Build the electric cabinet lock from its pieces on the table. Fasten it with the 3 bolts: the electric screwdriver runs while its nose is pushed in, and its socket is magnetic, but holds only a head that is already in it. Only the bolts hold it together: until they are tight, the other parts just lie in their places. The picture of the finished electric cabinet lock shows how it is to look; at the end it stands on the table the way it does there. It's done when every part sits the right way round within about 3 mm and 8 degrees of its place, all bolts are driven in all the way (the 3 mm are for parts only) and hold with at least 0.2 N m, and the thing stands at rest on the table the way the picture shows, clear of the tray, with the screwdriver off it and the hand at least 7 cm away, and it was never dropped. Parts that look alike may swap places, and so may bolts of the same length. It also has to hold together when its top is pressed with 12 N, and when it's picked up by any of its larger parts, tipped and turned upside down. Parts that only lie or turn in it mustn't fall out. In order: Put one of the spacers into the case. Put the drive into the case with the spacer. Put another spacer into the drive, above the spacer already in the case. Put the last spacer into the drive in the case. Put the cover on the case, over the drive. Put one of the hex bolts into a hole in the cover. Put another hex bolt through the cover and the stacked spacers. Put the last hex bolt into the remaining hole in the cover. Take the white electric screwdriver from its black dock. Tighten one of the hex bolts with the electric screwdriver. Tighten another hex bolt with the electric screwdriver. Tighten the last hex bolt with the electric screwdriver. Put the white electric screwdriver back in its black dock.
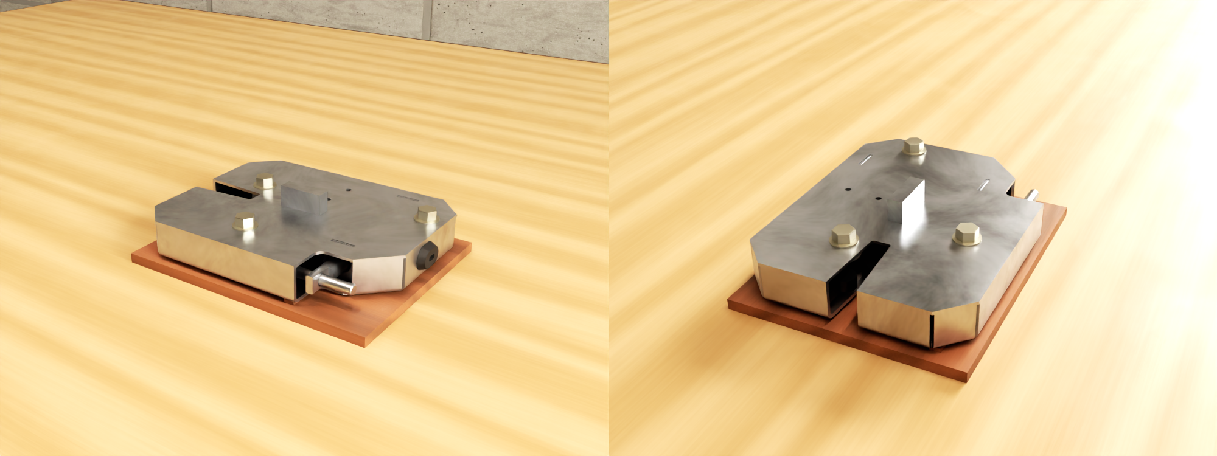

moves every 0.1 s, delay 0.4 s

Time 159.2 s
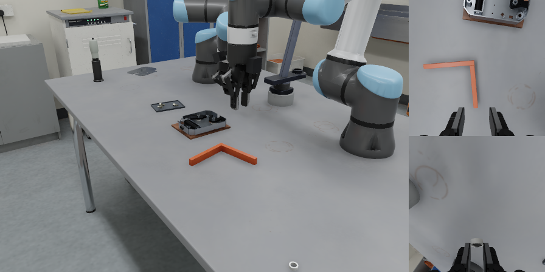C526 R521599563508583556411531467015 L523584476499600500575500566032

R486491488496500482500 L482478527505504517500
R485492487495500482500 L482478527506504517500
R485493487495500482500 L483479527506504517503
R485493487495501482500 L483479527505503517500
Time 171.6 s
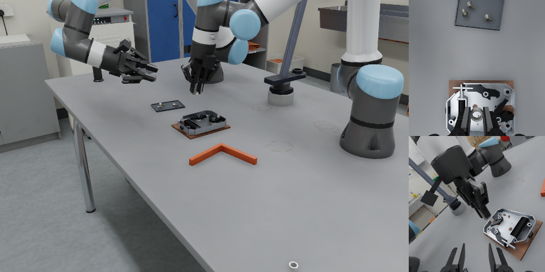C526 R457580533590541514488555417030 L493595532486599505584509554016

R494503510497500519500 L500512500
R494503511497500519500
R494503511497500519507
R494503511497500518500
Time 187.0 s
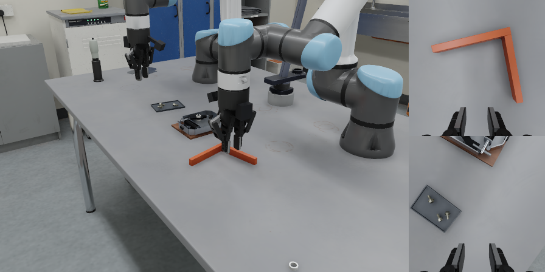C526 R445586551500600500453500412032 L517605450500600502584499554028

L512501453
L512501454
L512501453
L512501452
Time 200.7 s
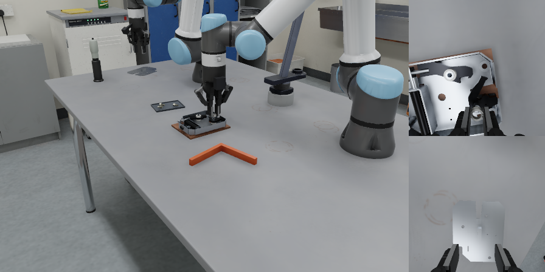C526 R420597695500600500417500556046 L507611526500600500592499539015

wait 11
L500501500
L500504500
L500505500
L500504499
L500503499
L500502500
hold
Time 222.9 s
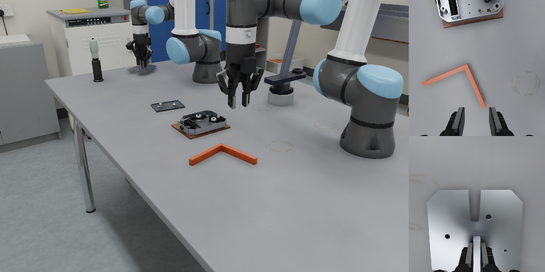C526 R423614701500600500418500557007 L522584476500600500592500539032

R517497458499481499500
R518499457499482499500
R518499457499482500500
R517499458500481500500
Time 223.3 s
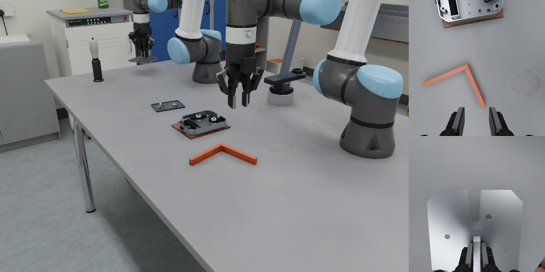C526 R427601690499600500410499543007 L522584476500600500592500539032

R518499457499481500500
R519499459499481499500
R518499459499481499500
R518499459499482500500
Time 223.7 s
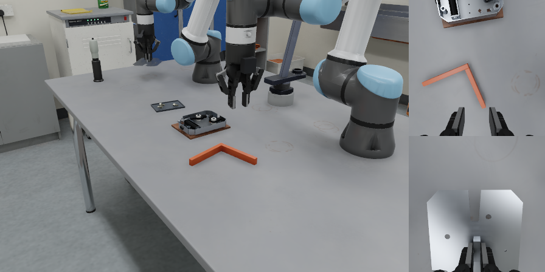C526 R435601671500600500401499516007 L522584476500600500592500539032

R519500459499482500500
R518500458499481500500
R517499457499481500500
R516499458499482499500
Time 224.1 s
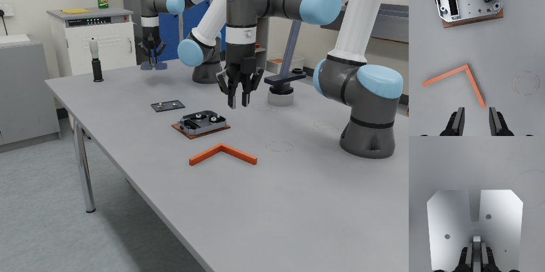C526 R442600653500600501401500487007 L522584476500600500592500539032

R517499458499481499500
R517498458499481500500
R517498459499481500500
R517499459499482500500
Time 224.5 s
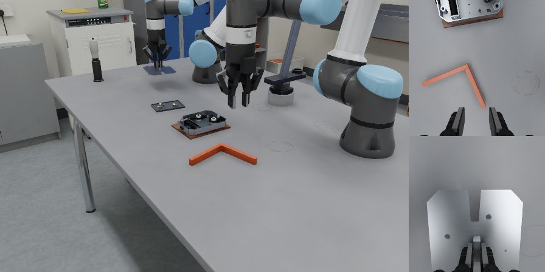C526 R450600635499600501408500460007 L522584476500600500592500539032

R517500458499482500500
R517500457499481499500
R515499457499481499500
R515499457499481500500
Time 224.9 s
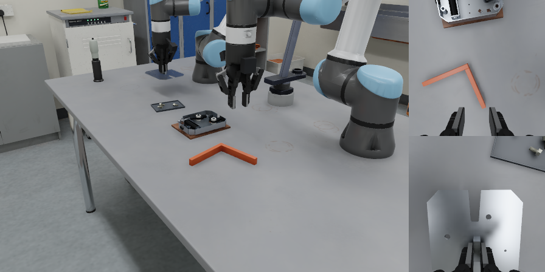C526 R457600616500600501424500435007 L522584476500600500592500539032

R517500458499481500500
R518499459499482499500
R519499458499482499500
R519499457499481499500
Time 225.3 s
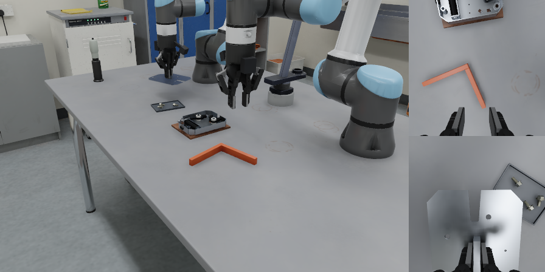C526 R464600598500600501445501417007 L522584476500600500592500539032

R517499458499481499500
R517500459499481499500
R518500459499482499500
R517500459498482500500
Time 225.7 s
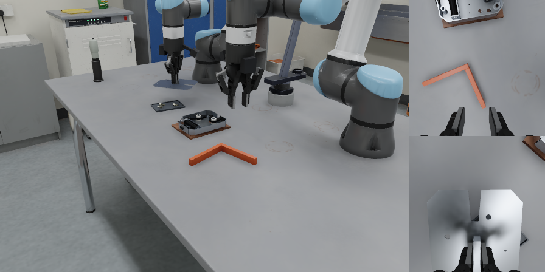C526 R472600579499600502470501405007 L522584476500600500592500539032

R516501458498481500500
R517501457499481499500
R518501457500482499500
R518500456499482499500
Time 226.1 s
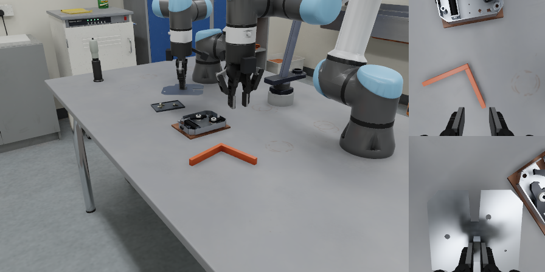C526 R480599561500600502498502400007 L522584476500600500592500539032

R517500457499482499500
R515502461499483499500
R513507466499485500500
R509515477499490500500
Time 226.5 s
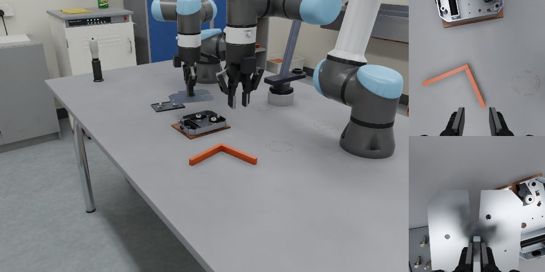C526 R488600543499600502527502404007 L522584476500600500592500539032

R505522489499495500500
R502522497
R500516500
R499508500
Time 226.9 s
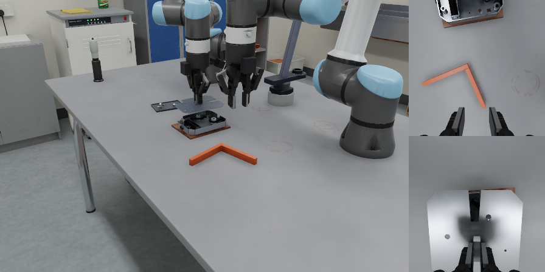C526 R495601526500600502550502414007 L522584476500600500592500539032

hold
R500499500
hold
hold
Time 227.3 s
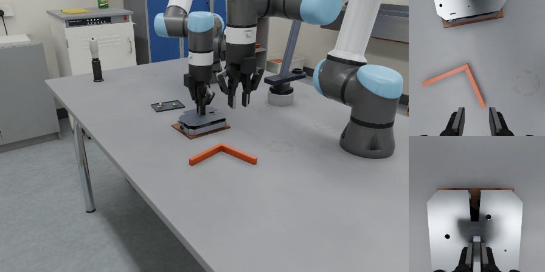C526 R496610523499600501554501416007 L522584476500600500592500539032

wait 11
R500500500
R500502501
R500503501
R500503500
R500503500
R500502500
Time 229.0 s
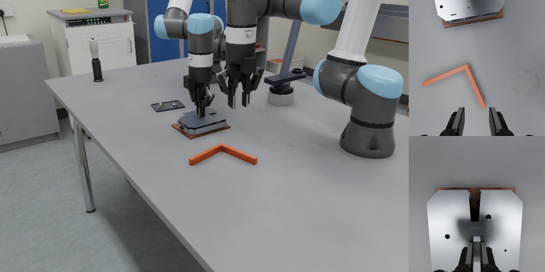C526 R496611523499600501554501416007 L522584476500600500592500539032

R500501500
R500501500
R500501499
hold
